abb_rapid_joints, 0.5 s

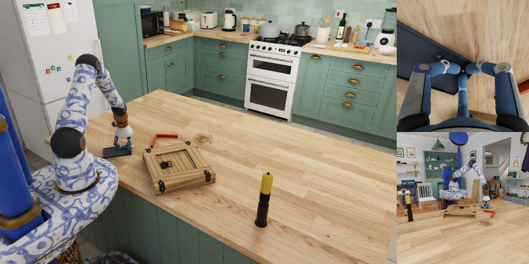R joints -34 50 -7 103 15 22 53, 490 232 4, 9 5 -99, 80 -60 4, 13, tips 0 -14 132, 13 7 132, -13 7 133. Torso joints 533. Base. Camera -388 -881 868, 71 51 -49, 58 -81 0
MoveAbsJ [-33.8,50.0,-7.3,102.7,15.1,22.3,52.8], vmax, fine, tool0;
g_MoveTo 13.1;
Set_thumb [0.0,-14.2,132.4];
Set_index [12.8,7.2,132.3];
Set_middle [-12.8,7.4,132.6];
Set_torso [533.3];
Set_base [0.0,0.0,0.0];

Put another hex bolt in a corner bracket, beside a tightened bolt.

MoveAbsJ [-33.7,50.1,-7.1,102.7,15.2,22.1,52.7], vmax, fine, tool0;
g_MoveTo 0.3;
Set_thumb [0.0,-6.3,132.5];
Set_index [5.8,3.6,132.5];
Set_middle [-6.1,3.3,132.8];
Set_base [0.0,0.2,0.0];
